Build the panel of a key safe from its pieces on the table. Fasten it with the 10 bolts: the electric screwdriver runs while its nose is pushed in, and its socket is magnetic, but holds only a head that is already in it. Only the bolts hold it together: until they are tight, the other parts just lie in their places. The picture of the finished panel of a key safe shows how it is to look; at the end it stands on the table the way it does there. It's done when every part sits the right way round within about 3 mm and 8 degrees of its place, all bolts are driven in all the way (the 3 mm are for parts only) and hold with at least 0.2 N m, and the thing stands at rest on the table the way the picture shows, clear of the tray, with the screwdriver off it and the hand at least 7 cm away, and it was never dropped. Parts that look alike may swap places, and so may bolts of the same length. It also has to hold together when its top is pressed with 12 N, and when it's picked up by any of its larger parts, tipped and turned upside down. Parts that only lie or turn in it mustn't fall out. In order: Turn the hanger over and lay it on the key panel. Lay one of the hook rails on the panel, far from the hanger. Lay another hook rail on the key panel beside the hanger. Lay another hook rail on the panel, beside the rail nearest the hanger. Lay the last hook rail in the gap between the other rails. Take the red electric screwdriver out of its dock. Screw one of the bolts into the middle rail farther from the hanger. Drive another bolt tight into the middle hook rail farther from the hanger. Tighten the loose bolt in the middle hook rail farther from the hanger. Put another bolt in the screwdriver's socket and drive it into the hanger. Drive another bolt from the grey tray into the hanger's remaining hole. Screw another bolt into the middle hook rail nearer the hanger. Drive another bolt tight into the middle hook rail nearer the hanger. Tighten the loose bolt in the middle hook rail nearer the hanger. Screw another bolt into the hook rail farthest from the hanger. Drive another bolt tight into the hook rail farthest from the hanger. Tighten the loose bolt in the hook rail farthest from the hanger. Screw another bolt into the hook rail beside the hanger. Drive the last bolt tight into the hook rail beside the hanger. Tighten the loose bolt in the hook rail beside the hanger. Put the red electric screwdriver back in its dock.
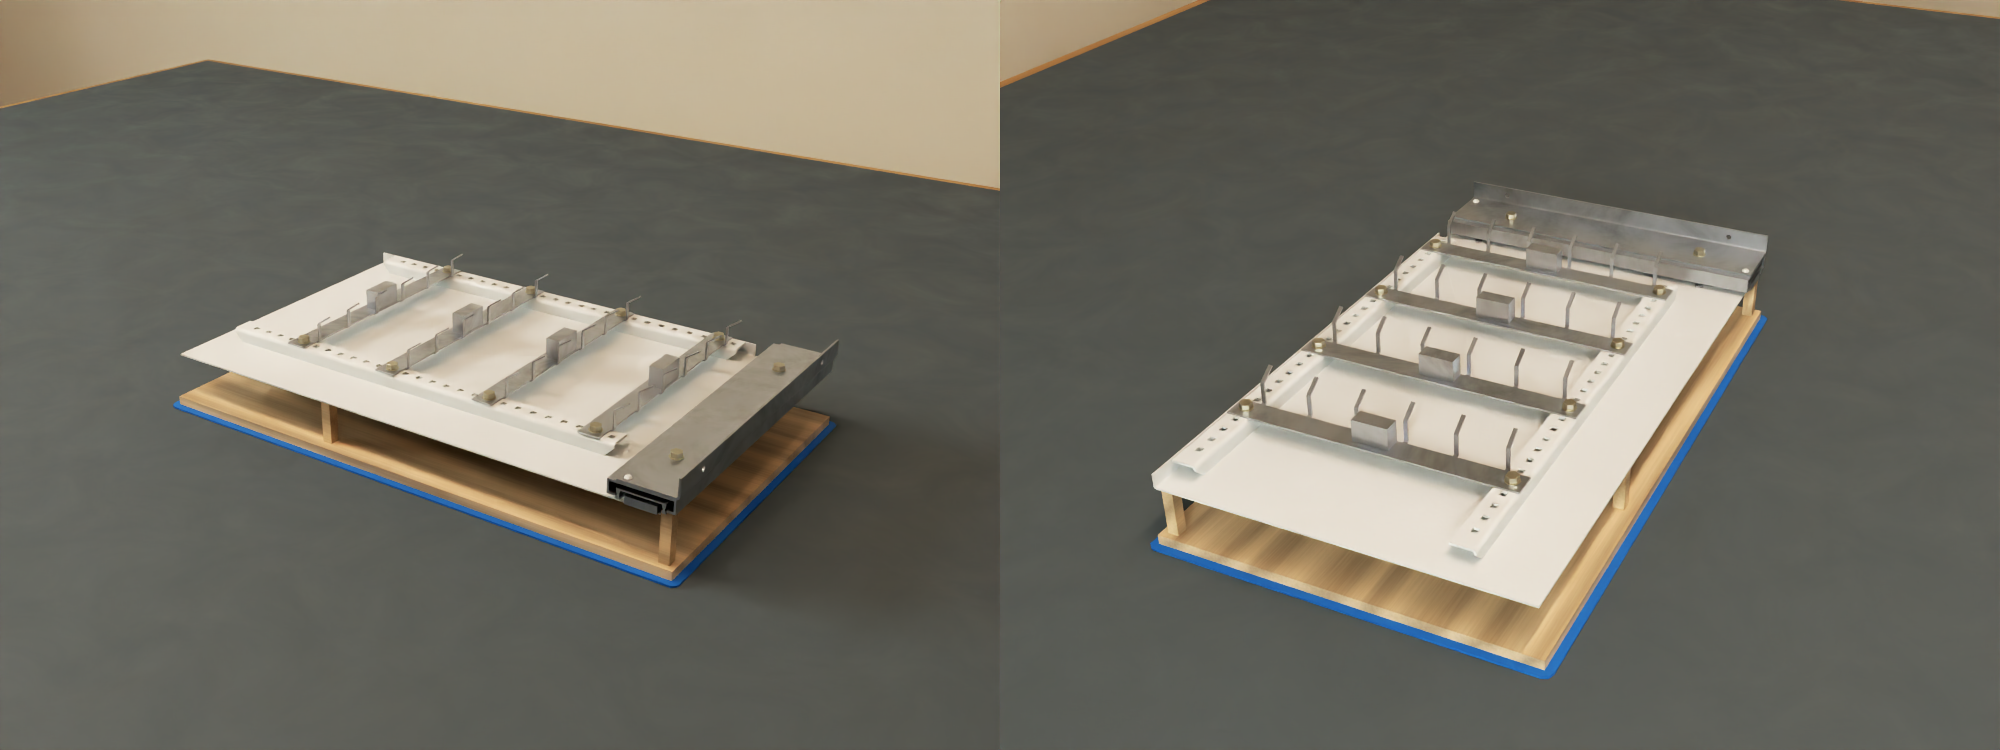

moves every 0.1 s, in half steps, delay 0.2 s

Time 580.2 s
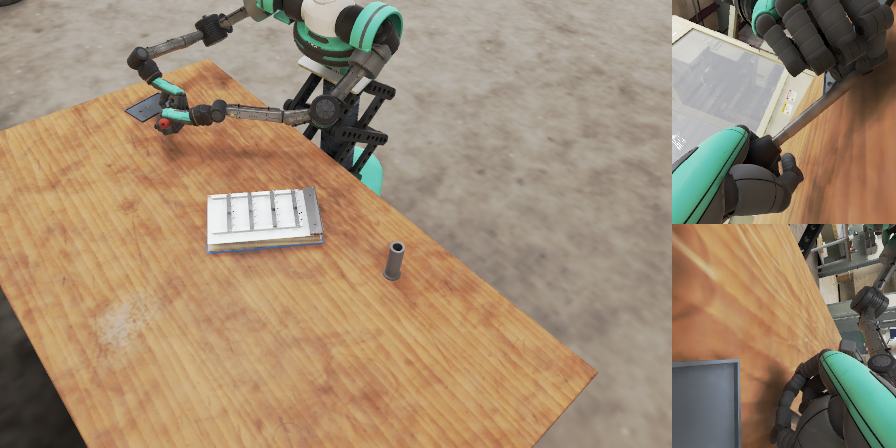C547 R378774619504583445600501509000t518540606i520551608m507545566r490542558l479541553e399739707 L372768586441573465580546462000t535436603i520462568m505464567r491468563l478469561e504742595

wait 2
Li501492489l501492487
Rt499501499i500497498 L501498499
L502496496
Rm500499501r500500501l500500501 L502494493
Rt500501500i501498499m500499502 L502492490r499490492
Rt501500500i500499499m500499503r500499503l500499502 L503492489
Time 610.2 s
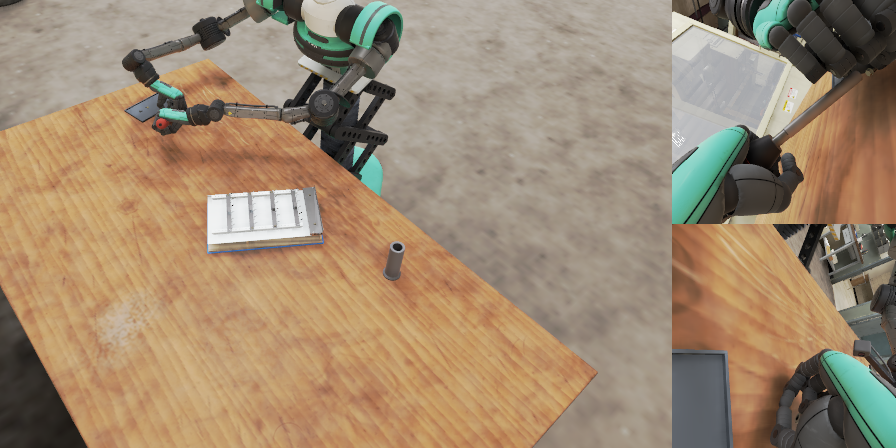C547 R377774618503592461599503512000t518540606i520552608m506544566r490542559l479541554e398737697 L372766582442574465581546463000t535436603i520462567m505464568r491468562l478469561e503736591

hold
Lm500490491
Lr499489495
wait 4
Rt500504498i501495497m500500499r500500499l500500499 L501500501m500490492
Rt500505498m500501498r500501498l500501498 L501506504
L501508507
Ri500495497m500501498r500501498 L500506508r498490493
L500502508
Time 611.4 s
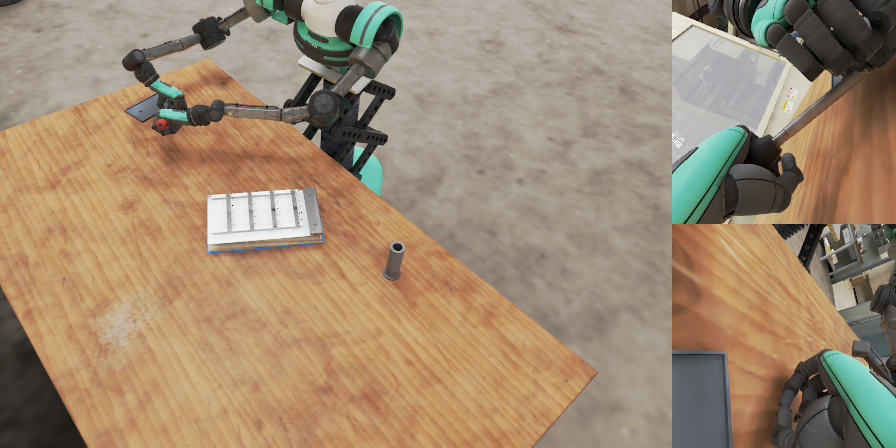C547 R377774618503592461599503512000t518540606i520552608m506544565r490542558l478541553e398737697 L372767582442574465581546463000t535436603i520462567m506464568r491467564l478469561e503736591

Rl500500499 L501504510
L501504510r499490492
R501498499 L500504508
L500504506i500492489
L500504508
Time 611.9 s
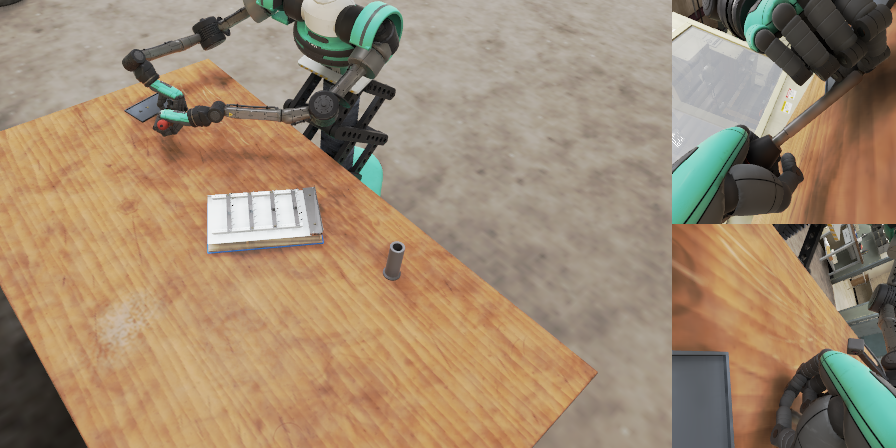C547 R377774619503592461599502512000t518540606i519552608m506545563r490543556l478542551e398737697 L372768584442574466581546463000t535436603i520462567m506464568r490467564l478469561e503738592

L498504510
L498506513
R500494497491496503500 L497506511
R501494499483488505500 Lr499491492
R501494499474486505500t498504497
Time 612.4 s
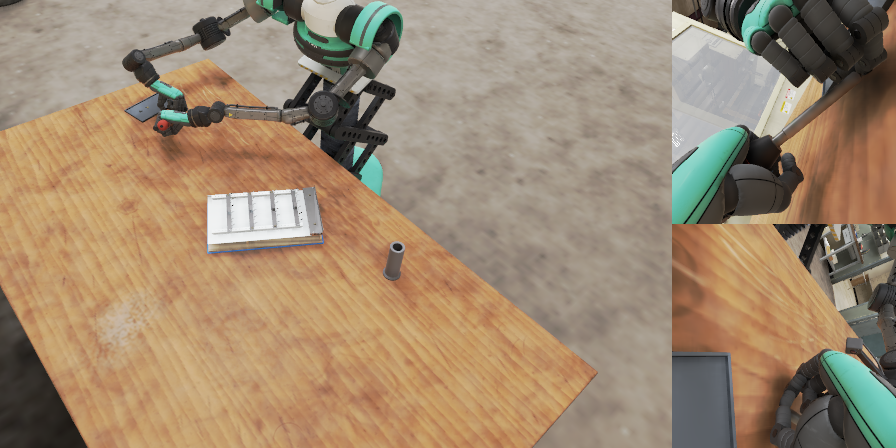C547 R377775619503592461599502512000t519540606i519552608m506545563r490543556l478541551e398737697 L372770585442574466581546463000t535436603i520462567m506464567r491467563l478469561e503738593

R501498499474490502500t499505497
R503498497480502496500 Li501492489r499490493
R504496496491516487500 L500502506
R503494494498518486500t499503498i501496498 L500500506
Rm500499502r500500501l501500501 L501498504r499490494
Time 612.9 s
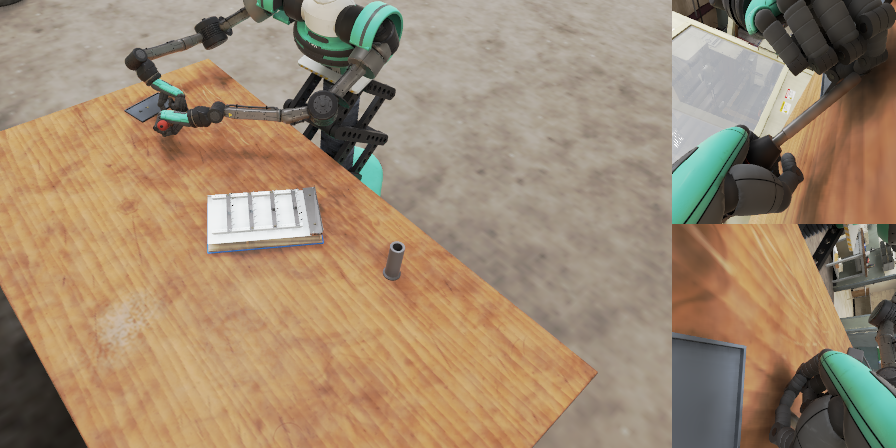C547 R377775619504584446598507518000t519541606i519552607m506545563r490543556l478541551e399739702 L371770585442574466581546463000t535436603i520462567m506464567r491468562l478469561e503738593

Rr500500502l501499502 L501496501
Rm500499502r500499502 L501494499
L502492496
Rt499504499i500495497 L502492496l500492488
Rm500501499r500501499l500501499 Lr498490495
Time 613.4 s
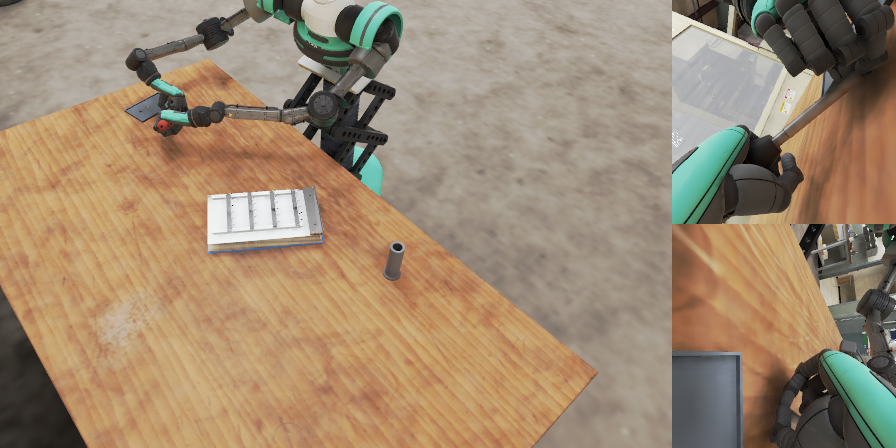C547 R377775619505584445600501510000t519541605i520552608m506544565r490542558l479541552e400741703 L372770585442574466581546463000t535436603i520462567m506464568r491468562l478469561e503738592

Ri501495497m500501498r500501498
Rt500504498
Rl500500499 Lr499489495
hold
Rt500502499i501496497 Lm499490492
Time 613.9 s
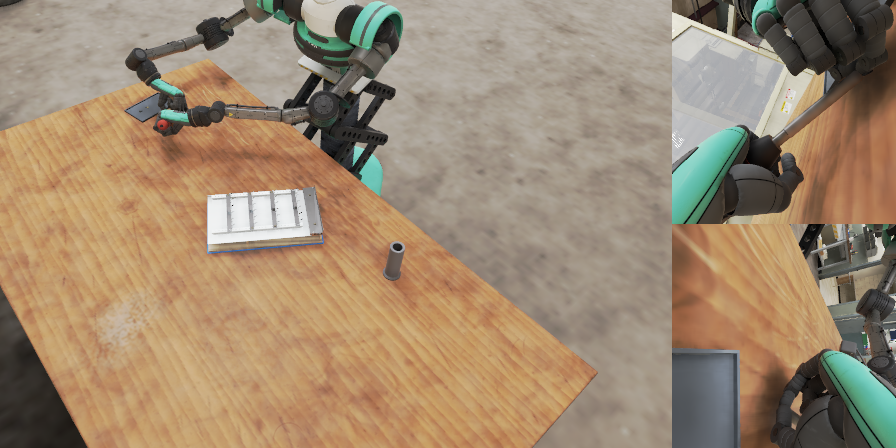C547 R377774618505583445600501510000t518541606i519552608m506545564r490543557l478541552e400740703 L372769584442574466581546463000t535436603i520462567m506464568r491468562l478469561e503738592

Rm500500501 L500496500
Rt500501500i500497498r500500501l501500501 L500496497r499490493
Rm500499502r500500502l501500502 L500494494
Rt500501500i500498498m500499503r500499503l501499502 L500492492
R501500501500502500500m500499503l500499502 L502490490
Rt500500499i500499499m500500504r500499503l500499503 L503490489
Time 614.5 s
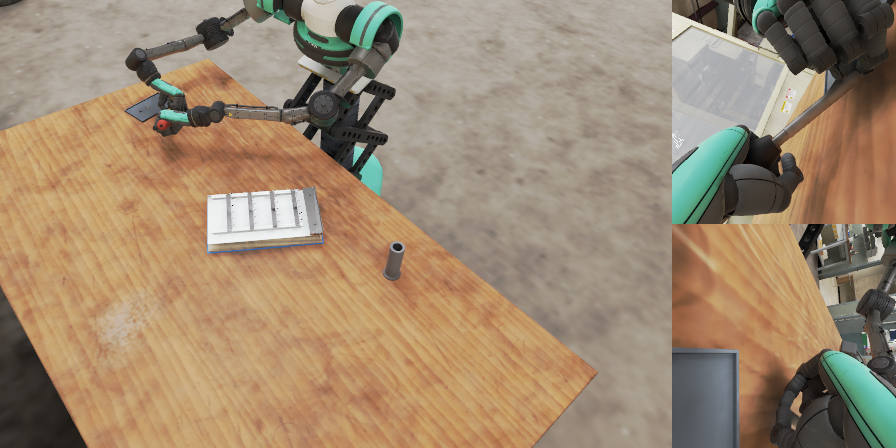C547 R378774618505583445600501510000t518540606i519552608m506544565r490542558l479541552e400740703 L372769584442574465581546463000t535436603i520462567m505464568r491467564l478469561e503738592

Rr500499503 L503492489l501492487
Rt499500500m500500503l500499502 L500494492r499491492
Rl500500502 L500496494m500490491
Rm500500502r500500501
hold
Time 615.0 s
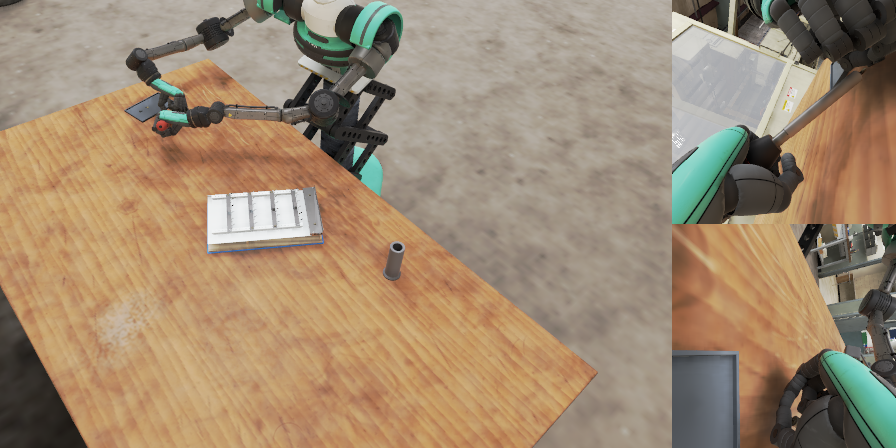C547 R378774618504583445600501509000t518540606i519551607m506544569r490541562l478540556e400741703 L372767581442574465581546463000t535436603i520462567m505464568r491467563l478469561e503736591

hold
hold
hold
hold
L501496501r498490494
hold
Lm500490492
Lr499489495
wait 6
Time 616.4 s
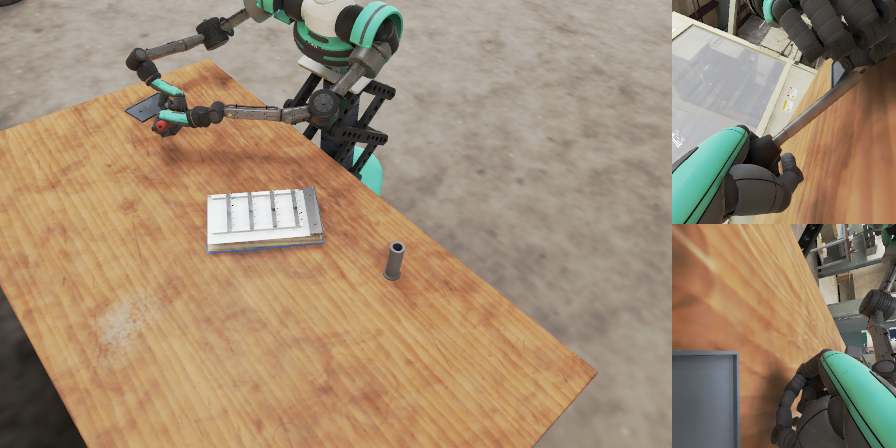C547 R378774618504583445600501509000t518540606i519551607m506544571r490541563l478540557e400741703 L372767581442574465581546463000t535436603i520462567m506464568r491467564l478469561e503736590

hold
hold
hold
Lr498490493
hold
hold
Lr499490492l500492488
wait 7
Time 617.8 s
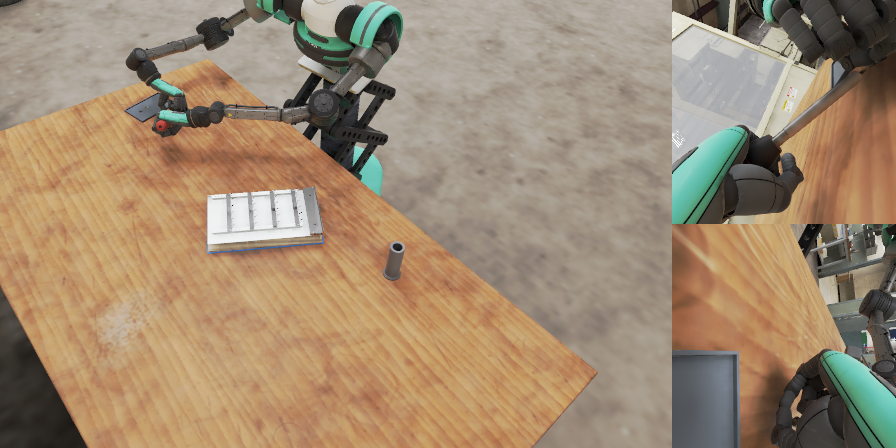C547 R378774618504583445600501509000t518540606i519551607m506544571r490541563l478540557e400741703 L372767581442574465581546463000t535436603i520462567m506464568r491468562l478469561e503736590

Lr499490494
hold
R500496503t500499500i500501501m500500501r500500501 L502494496
R500492506t500497500i499504501m500500502r500500502l501500501 L505490487
R498490507t500495500i499507500l500500502e494492508 L524480473499500499500
R498490507i499507500m500500502r500500502 L547470456496500498500
R494486505506504500500m500500502l500499501 L567462446494500497500e566484444
R491480505511510500500r500499501 L578460443494500497500
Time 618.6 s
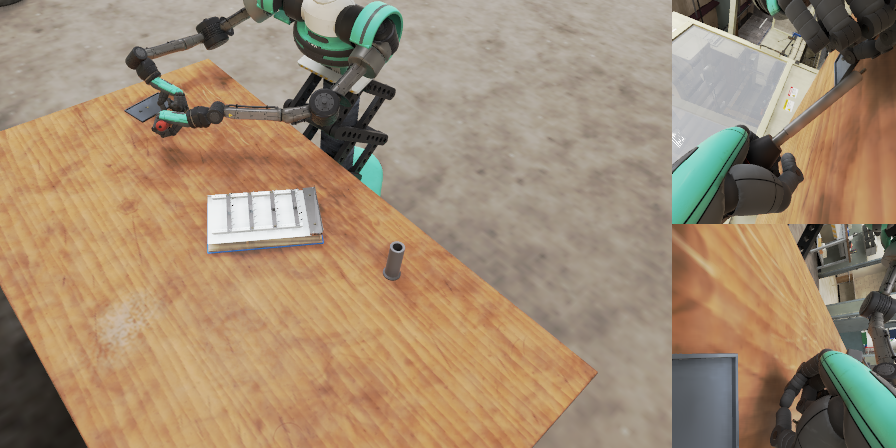C547 R377773619504583445600501509000t518538606i519555608m506544572r490541564l479540558e400740704 L373765578442574465581546463000t535436603i520462567m506464568r491468562l478469561e505735588

R487474507515514502500 L584458443493498496500
R486472508517516501500 L585462445493498496500m499490492r498489495
R483472508518516499500 L581460443492500494500l501491487
R483474505520518498500 L577460439490500495500e571458461
R483474502520518498500 L572458433487498495500
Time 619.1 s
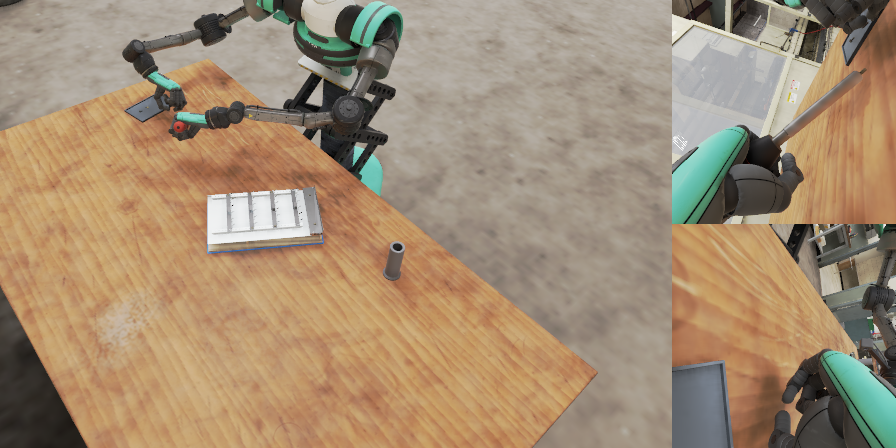C547 R375769621500588453600501500001t518535606i518559608m506544574r490540566l479539559e398737704 L392756564444572460582542461000t535436603i520462567m505464568r491468562l478469561e523731575

R482474501521518499500 L569460430485498492500
R479478501520518498500 L563460424481498491500m500490491
R479480501520520498500 L557460420478498491500r499490493
R477482502519522496500 L552462415476498492500
R477482502517522495500 L550462415473498492500
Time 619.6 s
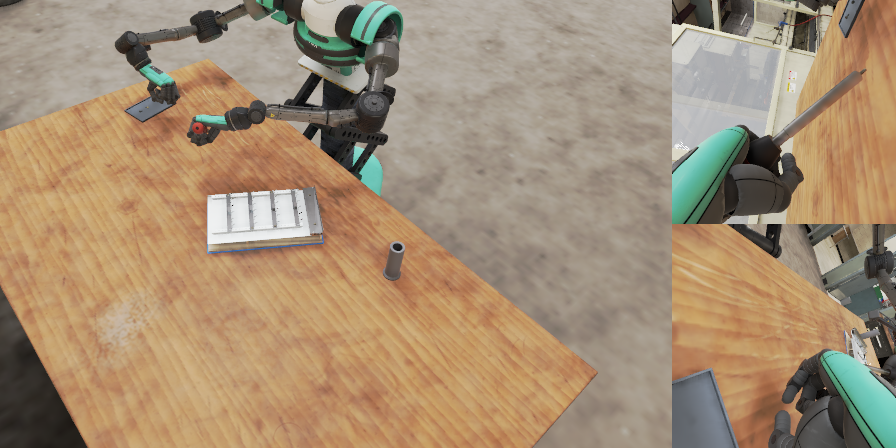C547 R370763622495595470599500485001t518535606i518559608m506544574r490540566l479539559e396732700 L410746547448569450584533457000t535436603i520462567m505464568r490467564l478469561e539721568

R476484503517522495500 L545466411472496491500e524464491
R476486503516522493500 L540468411469496490500
R473492503513524493500 L534468408468496492500
R472496505510524493500 L530468406466498493500
R470500506509526495500 L527468403463498496500r499490492
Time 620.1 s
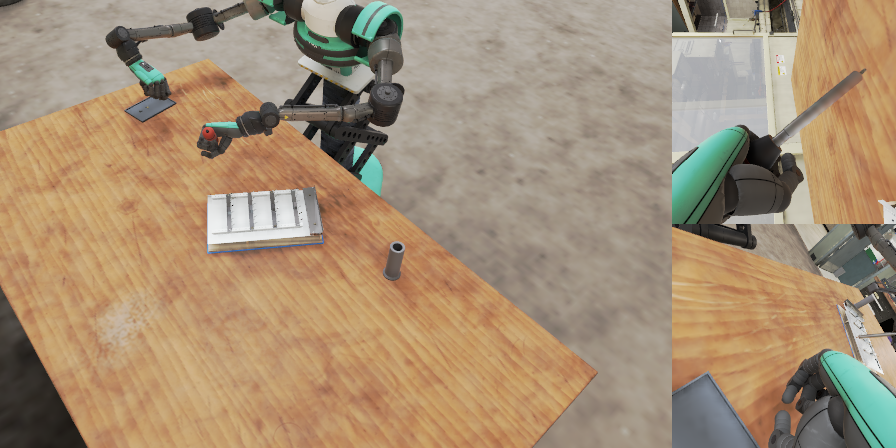C547 R364759623495599485595500468001t518535606i518559608m506544574r490540566l479539559e394727695 L421738526453560435587518453000t535436603i520462567m505464567r491467563l478469561e546713565

R469504505507526493500 L527472403462498494500l500492488
R469510505504526493500 L526474402461496496500
R470516506502526496500 L526472402462496497500r499490493
R469516507500528497500 L527476406463498499500i500492488m500490492
R470516509499528496500 L526476413466498499500
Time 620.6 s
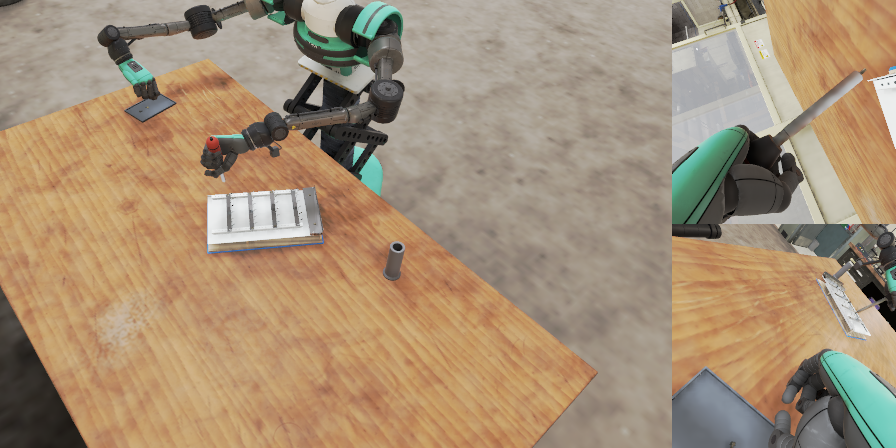C547 R357759624500600494585497448001t518535606i518559608m506544574r490540566l479539559e393724691 L428730501457539418588498453000t535436603i520462567m505464567r491468562l478469561e545710565

R476514506499522496500 L519488433473498500500
R480514505499518499500 L513500455482498501500
R484510504499514499500 L508512479489500500500
R486508505499514499500 L503514494
R490504504 L501510501
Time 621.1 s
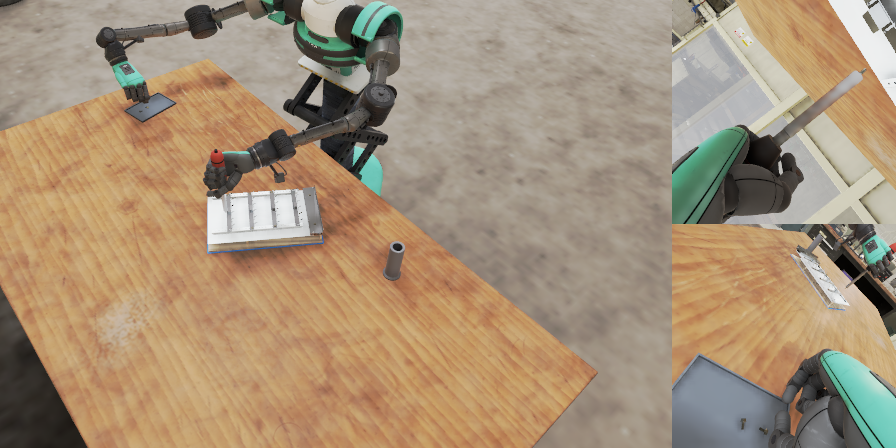C547 R349764626502600493571494430001t518535606i518559608m506544574r490540566l479539559e393724693 L434725479459514410589485457000t535436603i520462567m506464568r491468562l478469561e539715566

hold
Lr498490495
Li501492488
hold
L501496501503500500500
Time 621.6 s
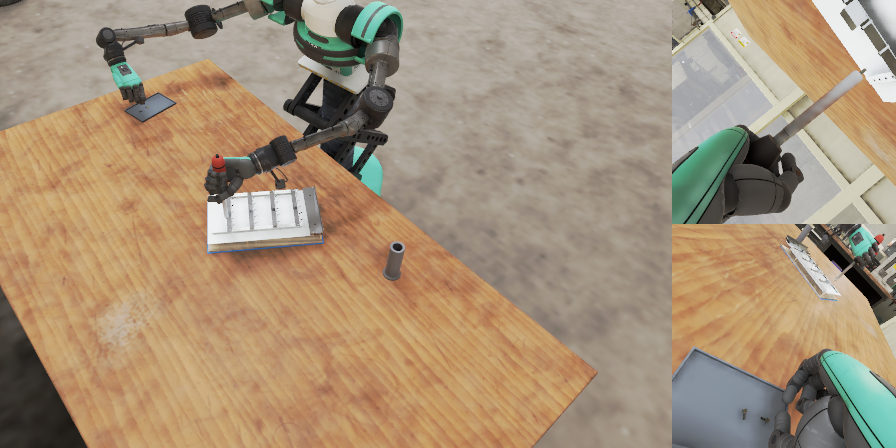C547 R347765626503600493566493426001t518535606i518559608m506544574r490540566l479539559e393725694 L435728478459511409589483458000t535436603i520462567m506464568r491468562l478469561e538717567

R500500500500502500500
Lr499489495
Ll500492487
L500498500
L502498496
L506498486
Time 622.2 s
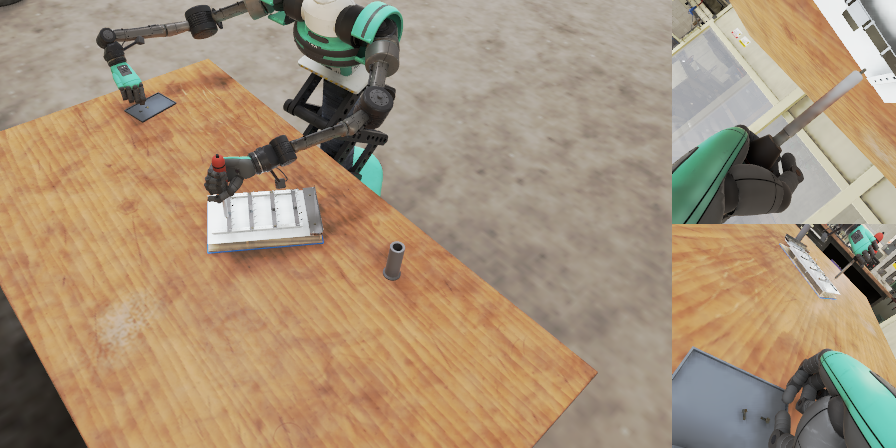C547 R347765626503600493566493425001t518535606i518559608m506544574r490540566l479539559e393725694 L435728478459512410589484458000t535436603i520462567m506464568r491468563l478469561e538717566

L512500475
L514500474r499490493
L512504478
L506508489m499490492
L503512497
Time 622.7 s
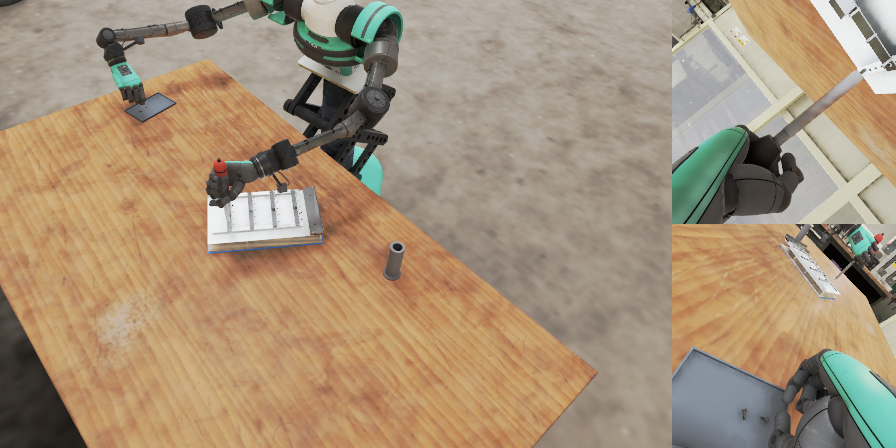C547 R347765626503600493566493425001t518535606i518559608m506544574r490540566l479539559e393725694 L436728474459512410589484458000t535436603i520462567m506464568r491467564l478469561e535718567

L501512501
L500510500i501492489
Lr499490492
hold
hold
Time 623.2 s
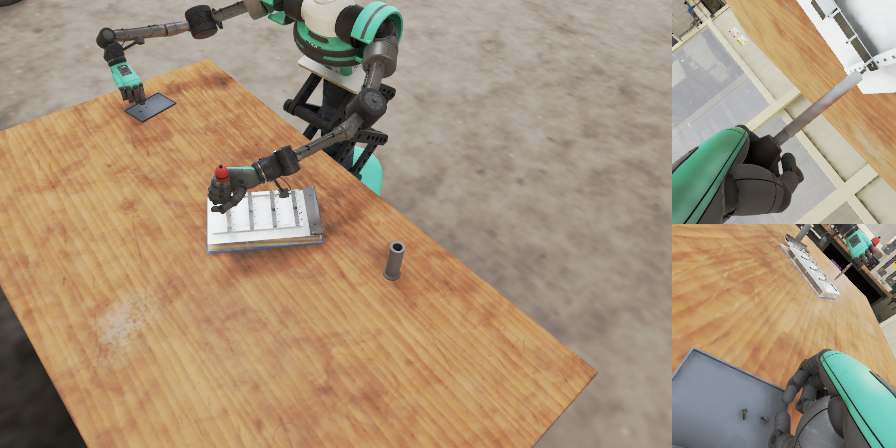C547 R347765626503600493566493425001t518535606i518559608m506544574r490540566l479539559e393725694 L437731472459512410589484458000t535436603i520462567m505464568r491467564l478469561e533719568

R501498501 Lr498490493
L501498501l501492487
hold
hold
Lm500490491r499490494
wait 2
L503498500
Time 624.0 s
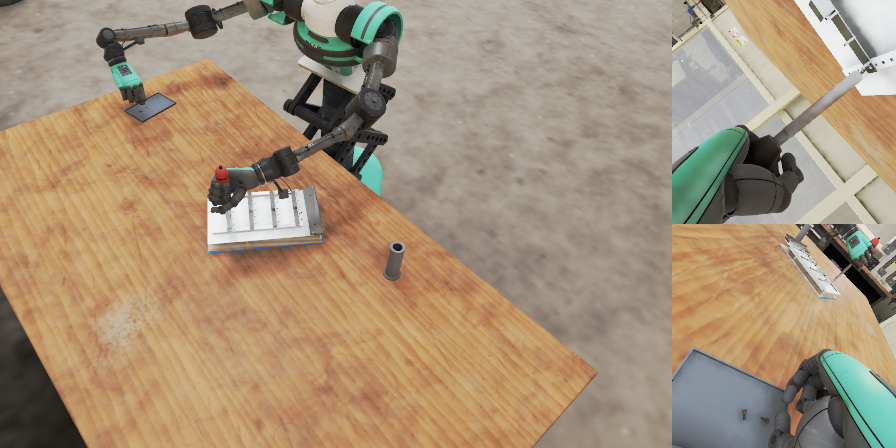C547 R347765626503600493566493425001t518535606i518559608m506544574r490540566l479539559e393725694 L437731472459512410589484458000t535436603i520462567m505464567r491468562l478469561e533720568

L503502500m500490492
L504504502i500492489r498489495
L501504501
L501502501
L500502500
L500502500
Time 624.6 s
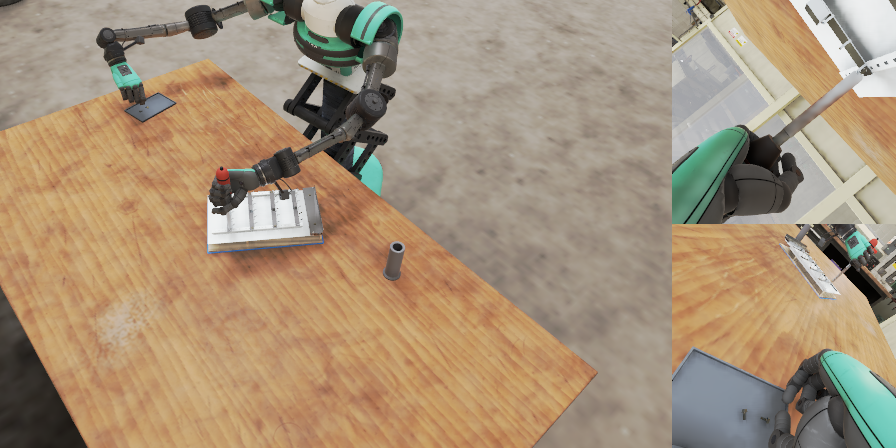C547 R347765626503600493566493425001t518535606i518559608m506544574r490540566l479539559e393725694 L437732472459512410589484458000t535436603i520462567m506464567r491468563l478469561e534720568

hold
L499502501r499490493
hold
hold
hold
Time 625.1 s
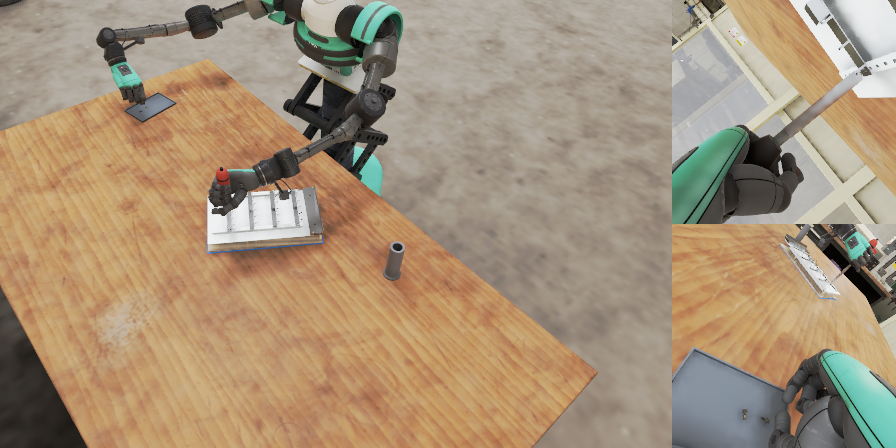C547 R347765626503600493566493425001t518535606i518559608m506544574r490540566l479539559e393725694 L437733472459512410589484458000t535436603i520462567m506464567r490467564l478469561e533720568

Lr499490493l500492488
hold
L500500500
L500496500
L503492500r499490492
L504490502i501492489
hold
Lr499490493
hold
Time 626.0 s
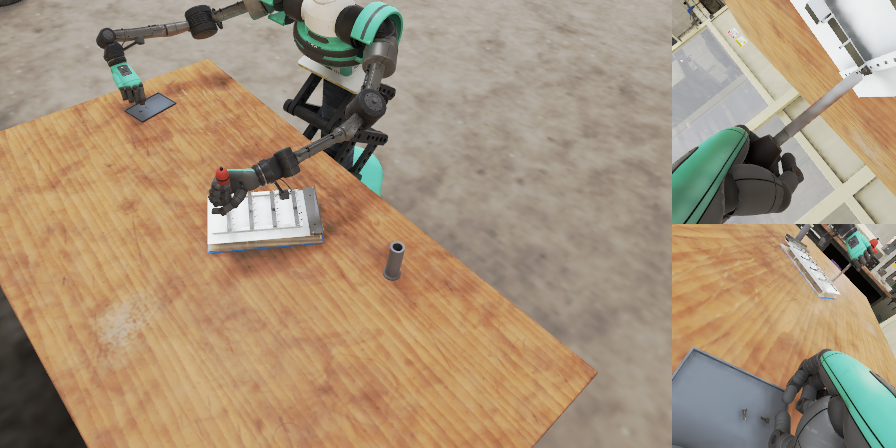C547 R347765626503600493566493425001t518535606i518559608m506544574r490540566l479539559e393725694 L437732472459512410589484457000t535436603i520462567m506464567r491468563l478469561e534720568

L500496500500500500500
hold
Lr499490494
Ll501491488
hold
hold
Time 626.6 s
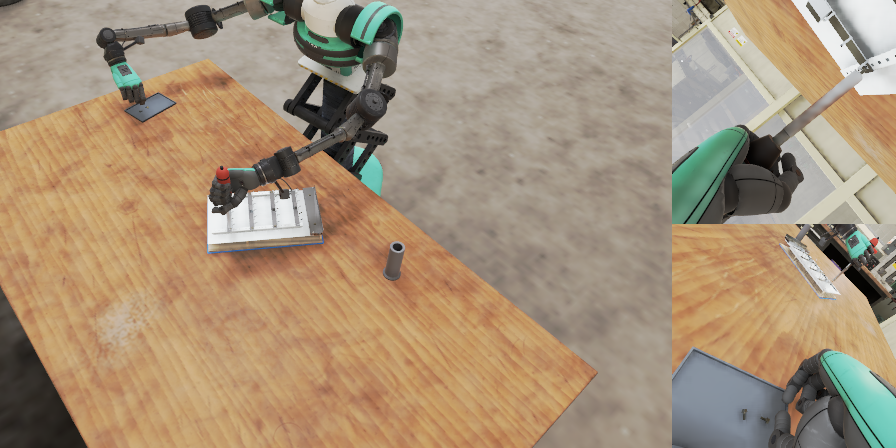C547 R347765626503600493566493425001t518535606i518559608m506544574r490540566l479539559e393725694 L438732472459512410589484458000t535436603i520462567m506464567r491468562l478469561e534720568

hold
Lr498490495
L501494501
L501490501
L501484501
L501480501l500492487e506484495
L500476503
L499472501
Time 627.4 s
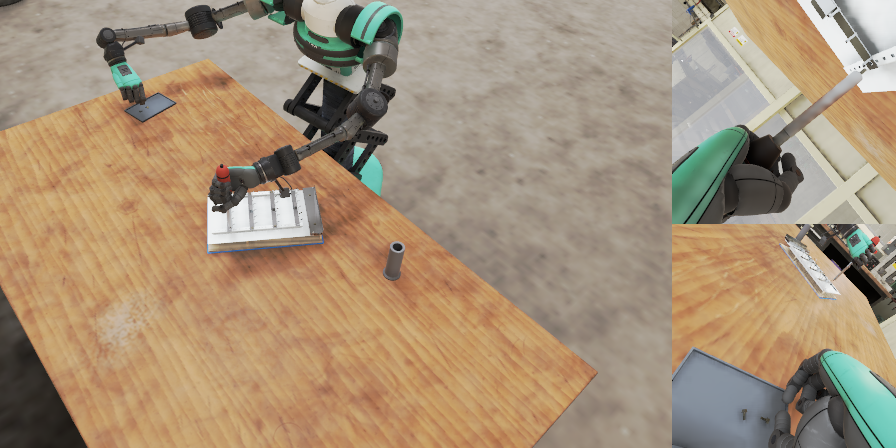C547 R347765626503600493566493425001t518535606i518559608m506544574r490540566l479539559e393725694 L438730472459512409589484458000t535436603i520462567m506464568r491468562l478469561e534719568

L500472500
L501472499
L501480501
hold
Lr499489494
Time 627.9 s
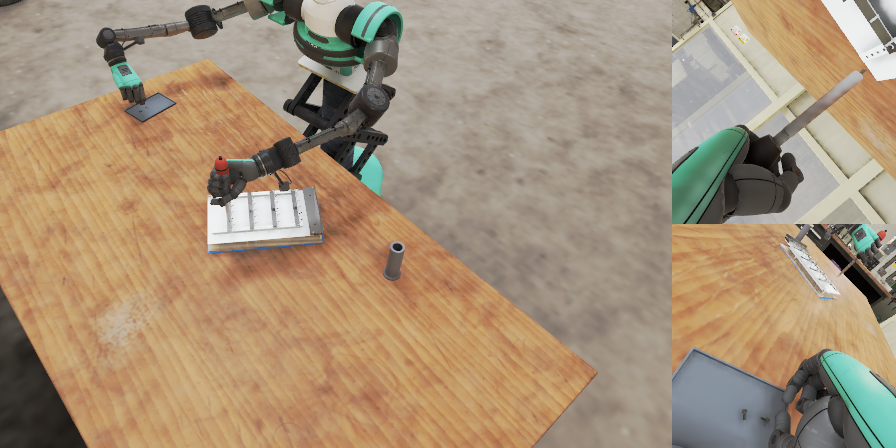C547 R347765626503600493566493425001t518535606i518559608m506544574r490540566l479539559e393725694 L438724472459512409589484458000t535436603i520462567m506464568r491468563l478469561e535716567

hold
hold
hold
L497502506
L492510515
L488516525
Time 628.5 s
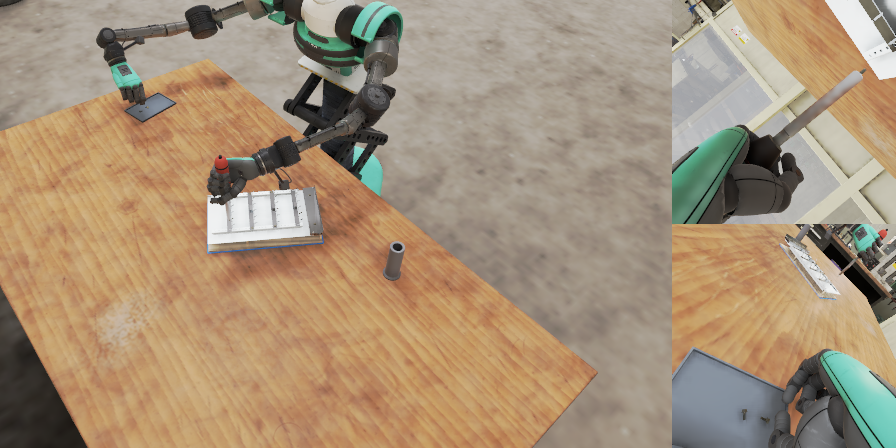C547 R347765626503600493566493425001t518535606i518559608m506544574r490540566l479539559e393725694 L438723472459512410589484458000t535436603i520462567m506464568r491468563l478469561e535715567

L486520529
L489516524503500500500
hold
hold
L501498501
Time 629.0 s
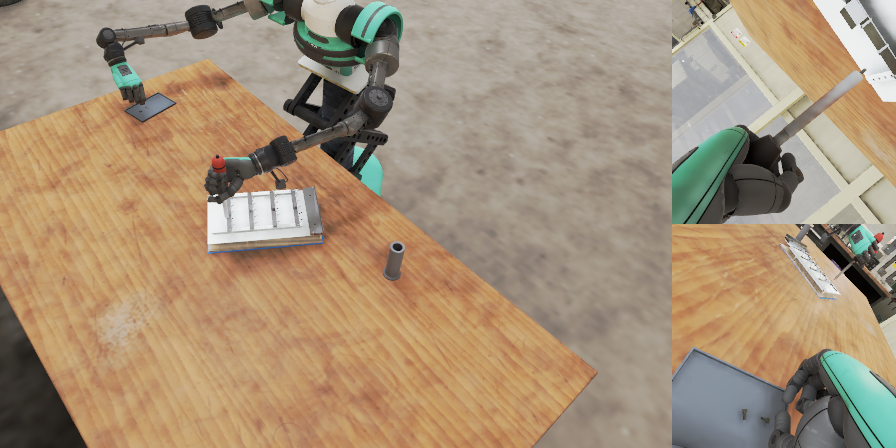C547 R347765626503600493566493425001t518535606i518559608m506544574r490540566l479539559e393725694 L435728478459512410589484458000t535436603i520462567m506464568r491468563l478469561e538717567

hold
hold
L500498500m499490491
Li500492488
hold
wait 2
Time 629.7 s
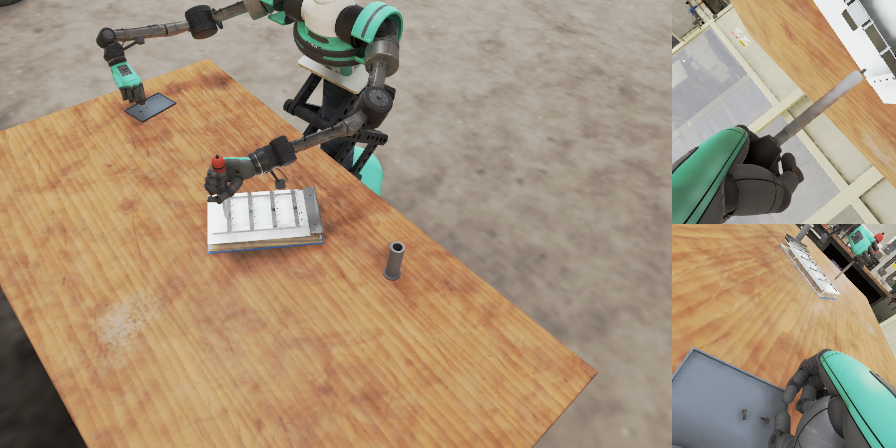C547 R347765626503600493566493425001t518535606i518559608m506544574r490540566l479539559e393725694 L434728478459512410589484457000t535436603i520462567m505464567r491468563l478469561e538717567

hold
L506496492i501492488
L512496478
L515498472
L512502475m500490492
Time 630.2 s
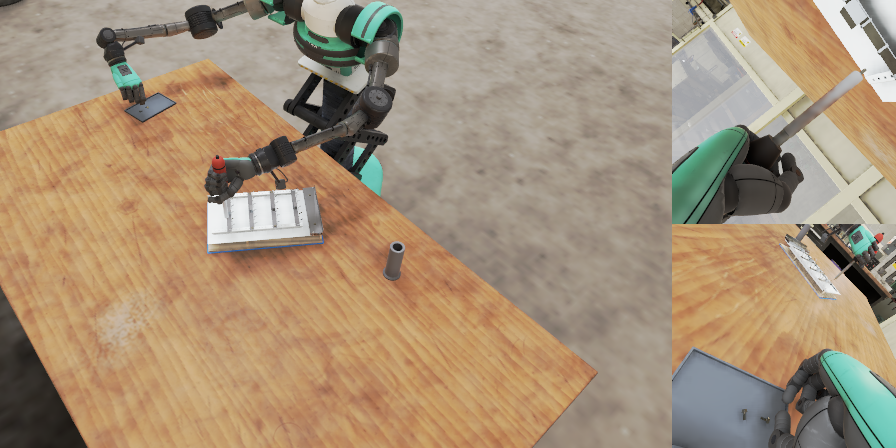C547 R347765626503600493566493425001t518535606i518559608m506544574r490540566l479539559e393725694 L435728477459512410589484457000t535436603i520462567m505464567r491468563l478469561e538717567

L508508485
L504512493
L501514501
L501510501
L500506500
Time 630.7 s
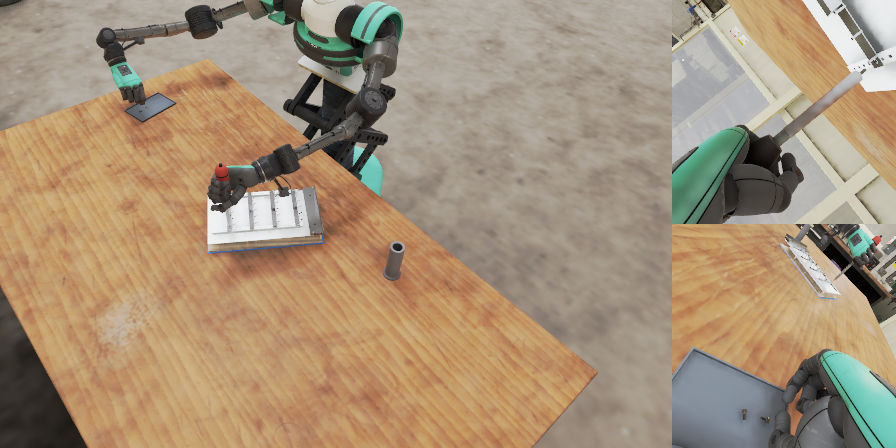C547 R347765626503600493566493425001t518535606i518559608m506544574r490540566l479539559e393725694 L437730472459513410589484457000t535436603i520462567m505464568r491468563l478469561e534718568

L500502500
hold
Lr498490495
hold
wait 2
Lr499490493
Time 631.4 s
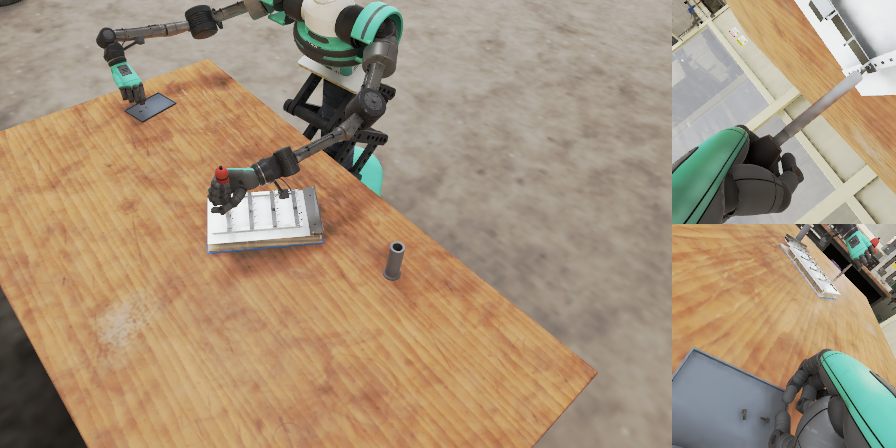C547 R347765626503600493566493425001t518535606i518559608m506544574r490540566l479539559e393725694 L437732472459512410589484457000t535436603i520462567m505464568r490467564l478469561e533720568

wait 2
L501498501
L501502501
L501504501
L501504501
L500502503
L500502503r499490492
hold
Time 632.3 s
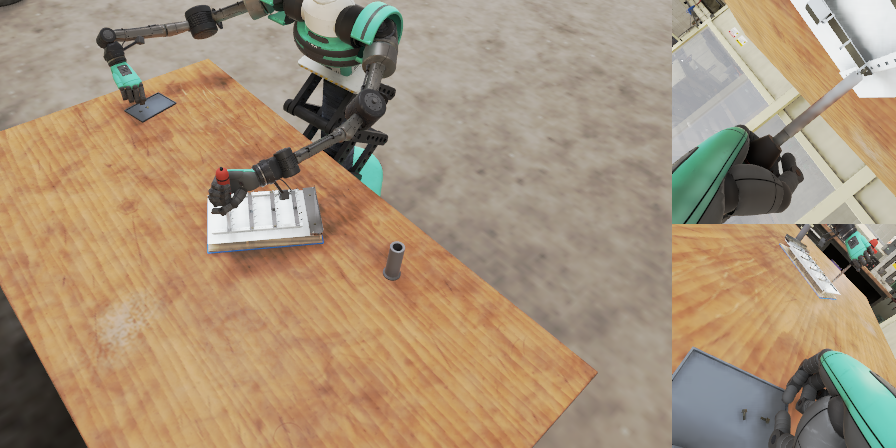C547 R347765626503600493566493425001t518535606i518559608m506544574r490540566l479539559e393725694 L437733472459512410589484457000t535436603i520462567m505464568r491467564l478469561e533720568

L500502500l500492487
Lm500490491r499490493
hold
hold
hold
hold
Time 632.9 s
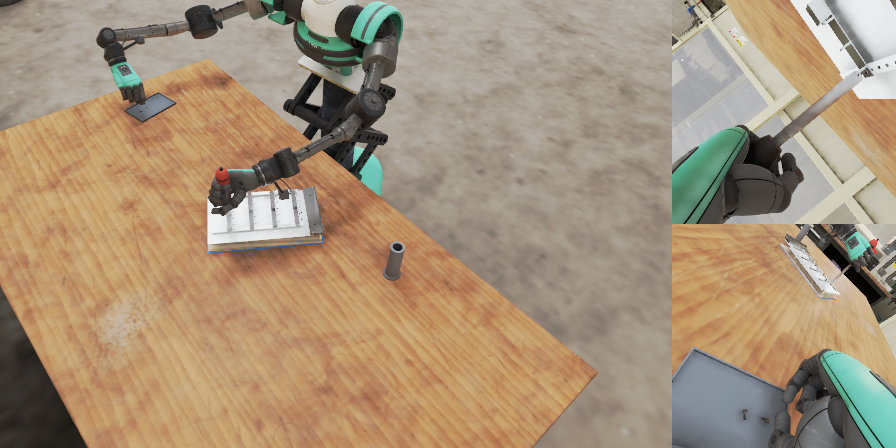C547 R347765626503600493566493425001t518535606i518559608m506544574r490540566l479539559e393725694 L437733472459513410589484457000t535436603i520462567m506464567r491468562l478469561e533720568

L500500500m500490492
L500496500
L501492501
L501490501
L501488501
hold
Lr498490495l501492487
hold
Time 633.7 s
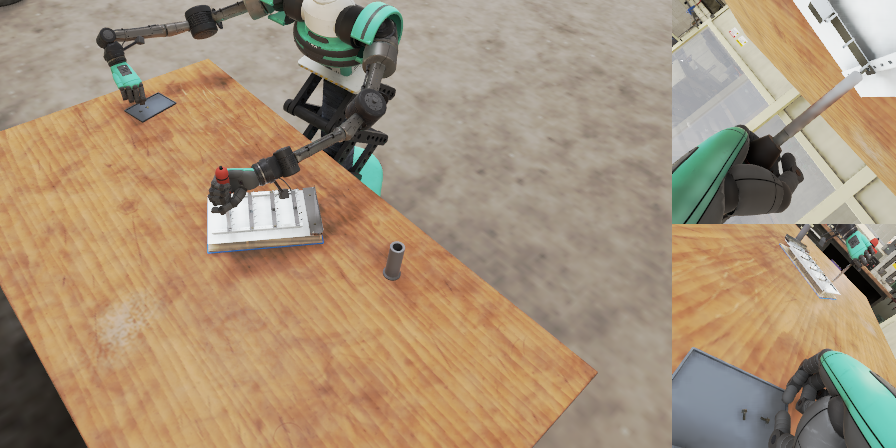C547 R347765626503600493566493425001t518535606i518559608m506544574r490540566l479539559e393725694 L437732472459513410589484457000t535436603i520462567m506464567r491468562l478469561e533720568

hold
Li501492489
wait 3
Li500492489
L501494501r499490494
L501488501
L503482500e504484496
L500478500
L500474500
L500476503
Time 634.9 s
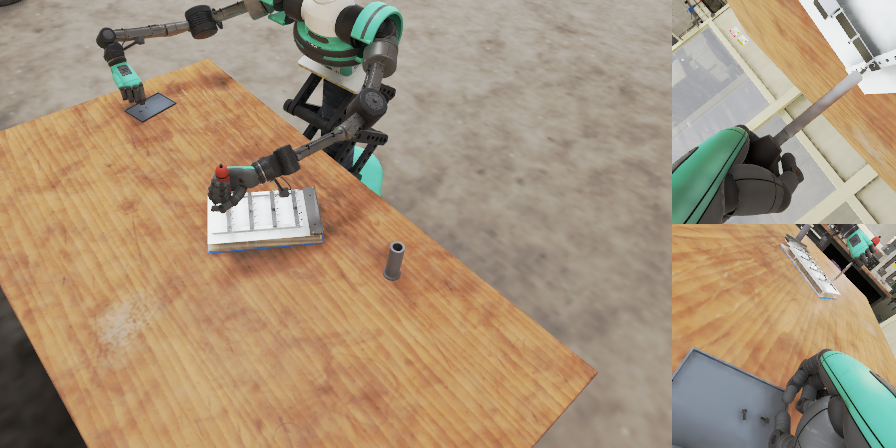C547 R347765626503600493566493425001t518535606i518559608m506544574r490540566l479539559e393725694 L437730472459513410589484457000t535436603i520462567m506464567r491467563l478469561e534719568

L501474501r499490493
L501474501
L501480501i501492489
hold
hold
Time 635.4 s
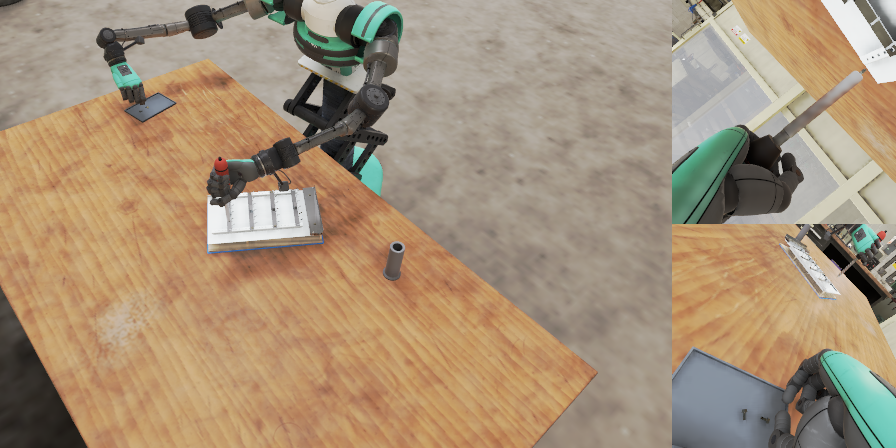C547 R347765626503600493566493425001t518535606i518559608m506544574r490540566l479539559e393725694 L437724472459512410589484457000t535436603i520462567m506464567r491467563l478469561e535715567

hold
Lr499490492
L500496500m499490492
L497500506
L494510517r499490493
L491520525499500499500
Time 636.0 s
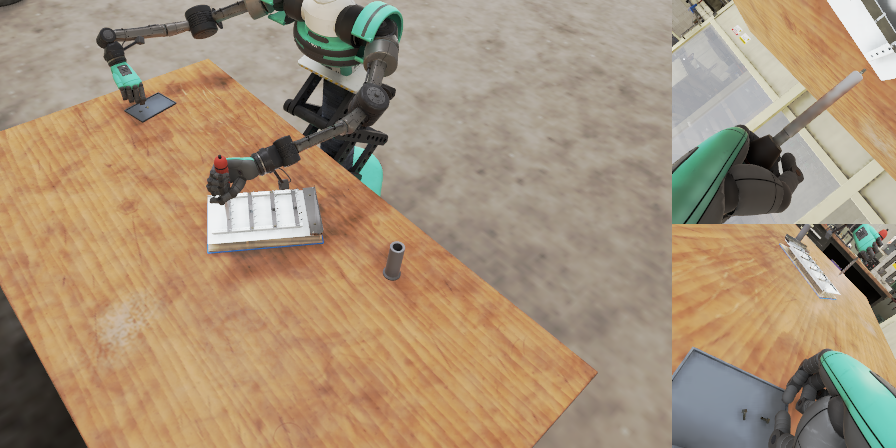C547 R347765626503600493566493425001t518535606i518559608m506544574r490540566l479539559e393725694 L437723472459512410589484457000t535436603i520462567m505464567r491468562l478469561e535715567

L489520529
L489516524
L494508514l500492488
hold
L501496501m500490492
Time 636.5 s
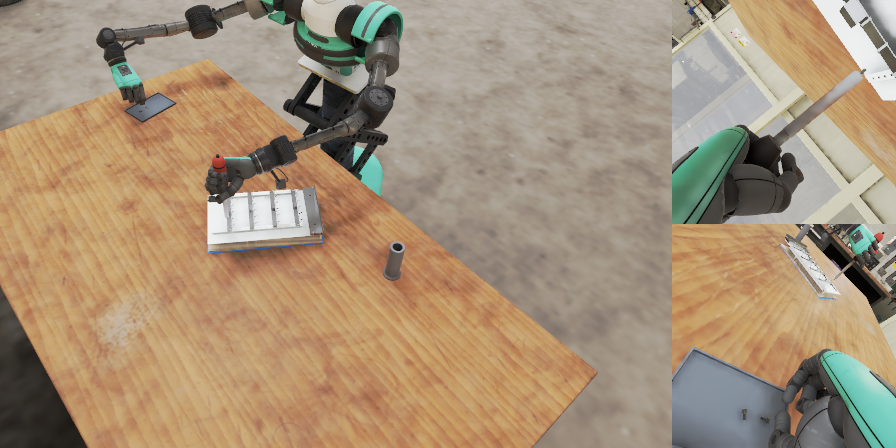C547 R347765626503600493566493425001t518535606i518559608m506544574r490540566l479539559e393725694 L435728478459512409589483458000t535436603i520462567m505464567r491468562l478469561e538717567

hold
Lr498490494
hold
Lr498489495
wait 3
L503498497r499490494
L508496485
L512498475
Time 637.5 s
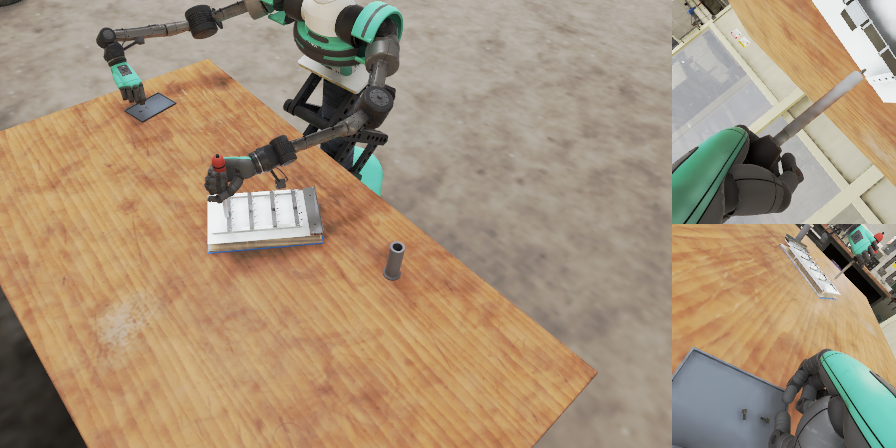C547 R347765626503600493566493425001t518535606i518559608m506544574r490540566l479539559e393725694 L435728478459512410589483458000t535436603i520462567m505464568r490467564l478469561e538717567

L512498472r499490493
L509504478
L503510489i500492489
L503516497
L501514501r499490492
